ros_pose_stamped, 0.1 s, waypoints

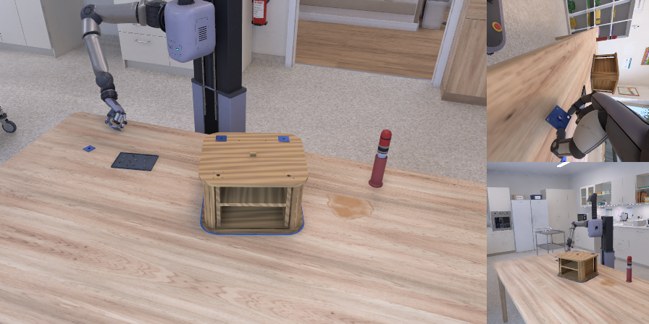R 410 -65 22, 55 16 -82, -28 96 0, 18, tips 13 18 91, 14 60 91, 5 38 52, -8 36 47. Base. Camera 1191 1378 912, -61 -57 -56, -69 73 1
pose: {position: {x: 0.4095, y: -0.0648, z: 0.0219}, orientation: {x: -0.134, y: 0.944, z: 0.044, w: 0.297}}
gripper: {position: 0.0180}
thumb: {thumb_x: 0.0135, thumb_y: 0.0183, thumb_z: 0.0910}
index: {index_x: 0.0140, index_y: 0.0601, index_z: 0.0914}
middle: {middle_x: 0.0054, middle_y: 0.0378, middle_z: 0.0523}
ring: {ring_x: -0.0084, ring_y: 0.0361, ring_z: 0.0469}
base: {forward: 0.0000, left: 0.0000, turn_left: 0.000}

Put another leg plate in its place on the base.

pose: {position: {x: 0.4021, y: -0.0661, z: 0.0250}, orientation: {x: -0.128, y: 0.888, z: 0.061, w: 0.438}}
gripper: {position: 0.0030}
thumb: {thumb_x: 0.0134, thumb_y: 0.0241, thumb_z: 0.0887}
index: {index_x: 0.0144, index_y: 0.0542, index_z: 0.0893}
middle: {middle_x: 0.0054, middle_y: 0.0373, middle_z: 0.0529}
ring: {ring_x: -0.0083, ring_y: 0.0350, ring_z: 0.0479}
base: {forward: 0.0002, left: -0.0004, turn_left: 0.000}
